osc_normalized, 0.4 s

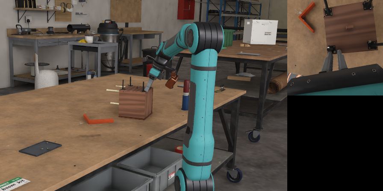R 509 -350 168, 39 13 -91, 34 -94 1, 15. Base. Camera -501 1337 555, 51 -83 -21, -85 -53 3

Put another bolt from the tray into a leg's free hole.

[-0.002, -0.002, 0.000, 0.000, 0.000, 0.000, 0.64, 0.000, 0.000, 0.000]
